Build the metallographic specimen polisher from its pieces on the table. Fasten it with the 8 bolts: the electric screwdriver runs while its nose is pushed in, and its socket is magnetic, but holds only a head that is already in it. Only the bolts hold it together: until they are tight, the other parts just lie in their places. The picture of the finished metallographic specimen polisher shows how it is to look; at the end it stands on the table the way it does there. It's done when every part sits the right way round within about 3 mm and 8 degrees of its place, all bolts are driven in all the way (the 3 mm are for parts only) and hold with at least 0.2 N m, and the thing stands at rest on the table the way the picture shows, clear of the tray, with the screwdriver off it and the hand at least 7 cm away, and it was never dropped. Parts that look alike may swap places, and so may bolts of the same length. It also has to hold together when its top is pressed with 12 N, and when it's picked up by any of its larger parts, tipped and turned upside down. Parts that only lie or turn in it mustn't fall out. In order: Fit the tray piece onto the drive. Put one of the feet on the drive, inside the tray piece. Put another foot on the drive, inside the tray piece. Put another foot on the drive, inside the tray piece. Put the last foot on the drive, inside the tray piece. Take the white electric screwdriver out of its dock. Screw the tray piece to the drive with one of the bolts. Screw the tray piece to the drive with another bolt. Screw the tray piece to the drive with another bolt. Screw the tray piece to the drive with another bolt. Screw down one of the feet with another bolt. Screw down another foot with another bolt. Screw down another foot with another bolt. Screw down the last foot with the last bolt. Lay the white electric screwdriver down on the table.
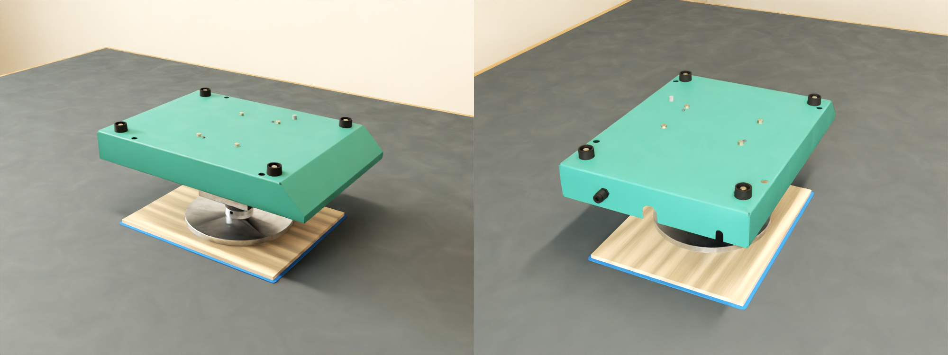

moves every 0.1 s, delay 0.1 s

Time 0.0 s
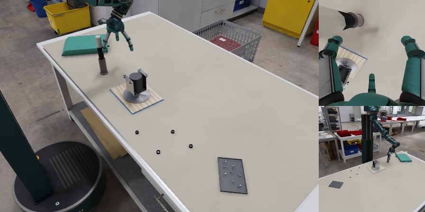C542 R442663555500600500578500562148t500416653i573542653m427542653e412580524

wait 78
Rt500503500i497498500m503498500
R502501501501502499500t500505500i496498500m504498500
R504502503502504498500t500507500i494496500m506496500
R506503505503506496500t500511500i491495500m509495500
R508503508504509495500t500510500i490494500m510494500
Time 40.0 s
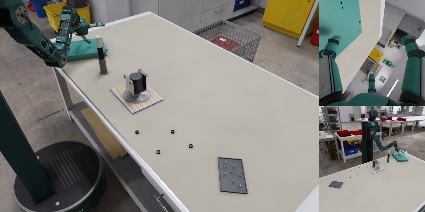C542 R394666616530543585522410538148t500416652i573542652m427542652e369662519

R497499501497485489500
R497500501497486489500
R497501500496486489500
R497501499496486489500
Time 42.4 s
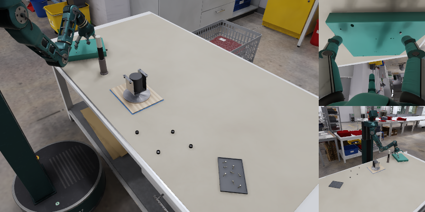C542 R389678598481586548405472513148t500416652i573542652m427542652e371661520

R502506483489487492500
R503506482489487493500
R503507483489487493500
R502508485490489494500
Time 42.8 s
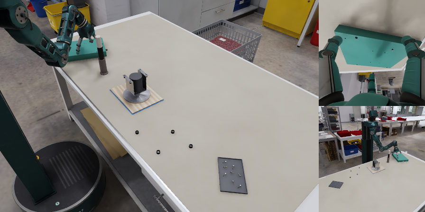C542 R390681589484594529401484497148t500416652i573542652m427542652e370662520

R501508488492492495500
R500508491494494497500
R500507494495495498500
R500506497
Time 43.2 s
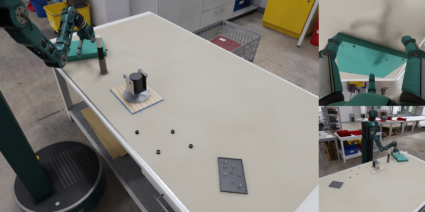C542 R390684584487598516402489486148t500416652i573542652m427542652e369662519

R500505499
hold
hold
hold
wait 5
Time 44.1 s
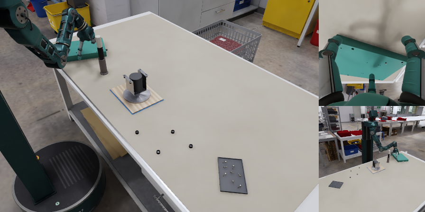C542 R391686584488598515402490485148t500416652i573542652m427542652e369663518

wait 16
R500502501
R500504501
R499508500
R499511500
R499511501
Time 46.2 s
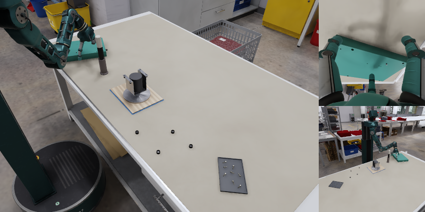C542 R390688584488598515402490485148t500416652i573542652m427542652e369663517

R500510503500499499500
R499508507500498499500
R498505510500497500500
R499502514500495500500
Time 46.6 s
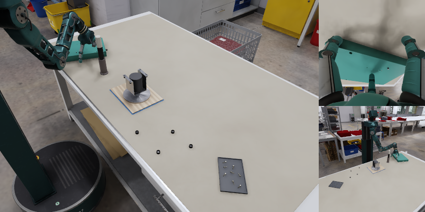C542 R390692586488598515402491484148t500416652i573542652m427542652e368664517

R499501518500492500500
R498500522500489500500
R497500523501487500500
R496500523501486500500
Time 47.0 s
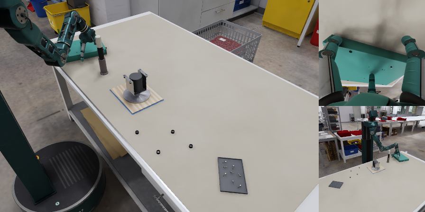C542 R390693592487598512404490474148t500415652i573542652m427542652e369661521

R496500522501486500500
R494500521500487501500
R492500521500487501500t500502501
R491501520501487500500
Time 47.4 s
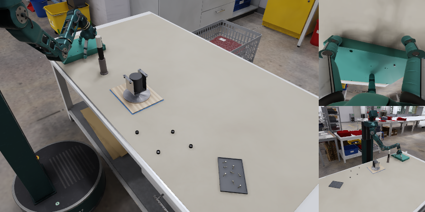C542 R388693602484598510411490456148t500415652i573542652m427542652e370657527

R489501519501487500500
R487500518501487500500
R487500517501487500500
R486500516500487500500
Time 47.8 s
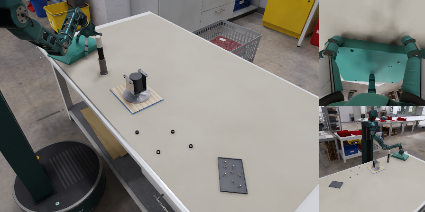C542 R383693610483598507421490440148t500416652i573542652m427542652e369652532

R485500516500486500500
R483500515501486501500
R482499512501487501500
R482499512500487500500
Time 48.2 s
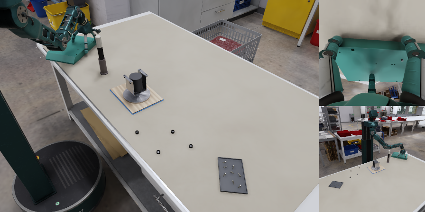C542 R377693616481598503434490425148t500416653i573542652m427542652e368648537

R482500512500487500500
R481499511501487500500
R481499509501487500500
R479499508500487500500
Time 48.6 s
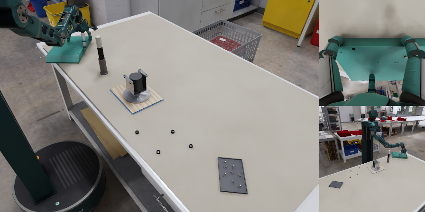C542 R369693621481598500449490414148t500416653i574542652m427542652e366644541

R478500506500488501500
R477500504500488501500i499499500
R477500502500488500500i498499501
R477500500500490500500
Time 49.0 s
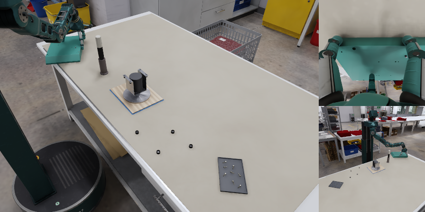C542 R360693624481598496466490406148t500416653i574543652m427542652e363641544

R477500498500492500500t500501500
R479500496500495501500
R482500495500497501500i497498501
R486500495
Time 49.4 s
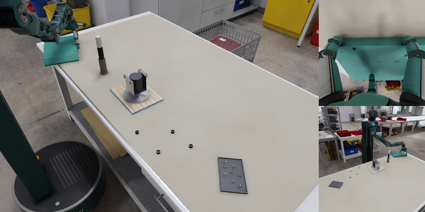C542 R351693624482598494478491403148t500416652i575543652m427542652e359640544

R490500496
Ri496498502
hold
hold
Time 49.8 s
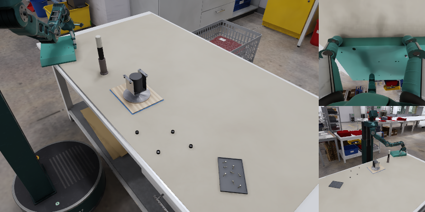C542 R347693623482598494480491402148t500416652i574543652m427542652e357642543

hold
Ri496498502
Ri496497502
hold
Ri495497502
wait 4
Ri495497502
Rt500500501
hold
hold
hold
Rt500501500
Ri494497501
Rt500500499
hold
hold
hold
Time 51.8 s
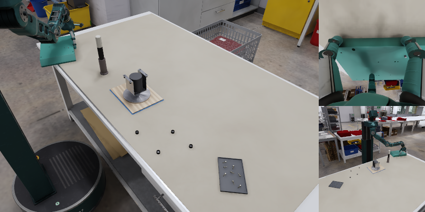C542 R347693622482598494480490402148t500416652i572542652m427542652e357642543

Ri496498502
hold
Ri496498503
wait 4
R499501499
R497501499i496498501
R494501498
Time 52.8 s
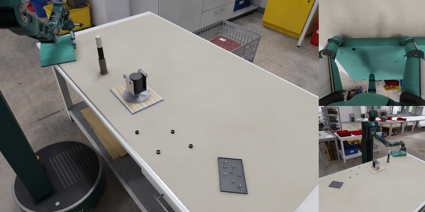C542 R347692622482598494480490402148t500416652i573542653m427542652e357641543

R490501497
R487501495
R485500494
R485500494t500500501
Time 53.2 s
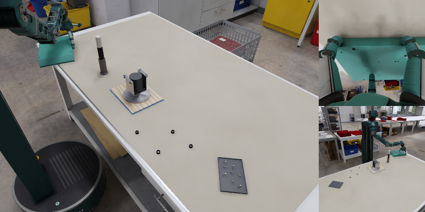C542 R344693622482598494480491402148t500415652i573542652m427542652e355642542

R486500495
R489500496t500501501
R492501497i495497502
R495501498
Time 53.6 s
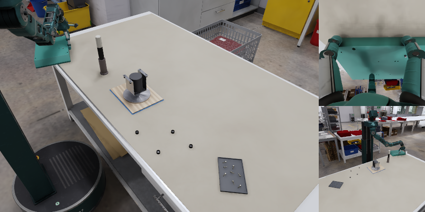C542 R339692620482598494480491402148t500415653i573542652m427542652e353644541

Rt500502500
hold
hold
hold
hold
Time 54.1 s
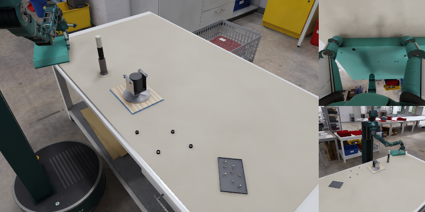C542 R337692620482598494480490402148t500416652i573542653m427542652e352644541

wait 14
Ri496498502
hold
hold
Rt500500501
hold
hold
Rt500501500
hold
Rt500500499
hold
hold
hold
hold
hold
hold
hold
Rt500501500
hold
hold
hold
Rt500500501
Ri496498501
hold
hold
hold
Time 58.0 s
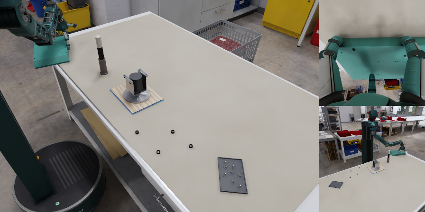C542 R337692620482598494480490402148t500415653i573542652m427542652e352644541

hold
Rt500501500
hold
hold
hold
hold
hold
Ri497498502
hold
hold
hold
hold
hold
hold
hold
Rt500500499
hold
hold
hold
Rt500500501
Ri496498501
hold
hold
hold
Rt500501500
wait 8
Ri497498502
hold
Rt500501501
hold
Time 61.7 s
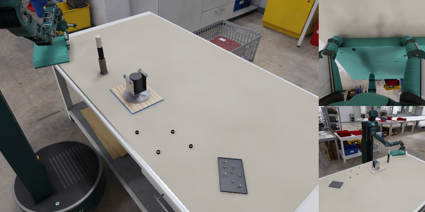C542 R337692620482598494480490402148t500416652i573542653m427542652e352644541

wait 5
R500500499i496498501
R500496499t500500499e500496499
R500487499e500488499
R500479499e500479499
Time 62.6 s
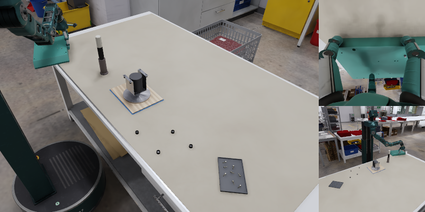C542 R337691620482598494480490402148t500416653i572542653m427542652e352643541

R500475499e500474499
R501475499i501500500e500473499
R501478500i503501499e500475499
R501485500e500481499
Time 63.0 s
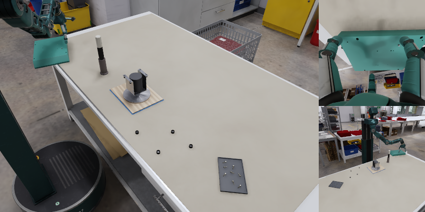C542 R337680619482598494480490403148t500416652i571541653m427542652e352633541

Ri502501499
hold
hold
hold
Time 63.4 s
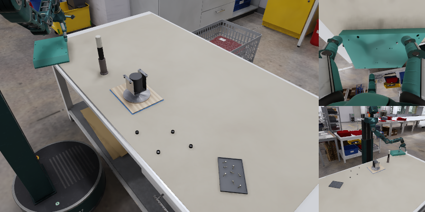C542 R337678619482598494479490403148t500416652i573542652m427542652e352629541

hold
hold
R500499500
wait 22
Rt500503500i498499500m502499500
R500496499t500506500i495497500m504497500
R500490498t500507500i494497500m505497500
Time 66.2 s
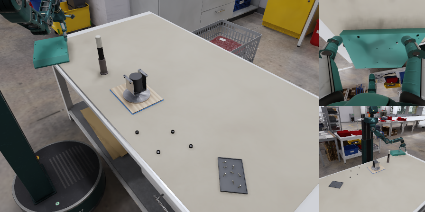C542 R337677620482598494479490403148t500417652i572542652m427542653e352629541

R500482497t500510500i491495500m508495500
R500473496t500507501i498499501m503498501
R501463493499500500500t500510503i484491503m516491503
R502455489t500519503i471483502m529483502
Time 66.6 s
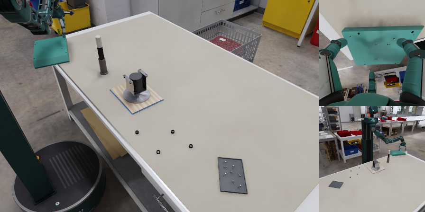C542 R337670618482598494479491403130t500428652i564537653m435537653e352628541

R502451487t500526501i462478498m537478499
R502450485t500533495i459476488m541476489
R502450484t500497497i511507497m490506497
R502452483t500485499i525515501m476514500
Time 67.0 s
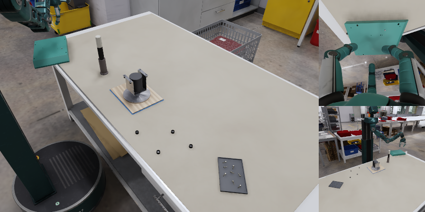C542 R338649613482598494479490403052t500457654i525515652m474515653e352626543

R501458485t500482500
R501467487500500500500
R502477490
R502486493
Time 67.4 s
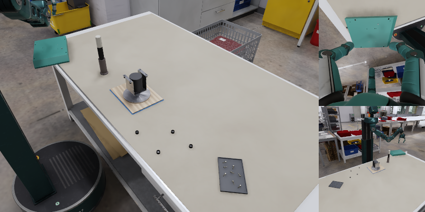C542 R339631606482598495479491403098t500442653i549528653m451528653e351621547

R501492497
hold
hold
hold
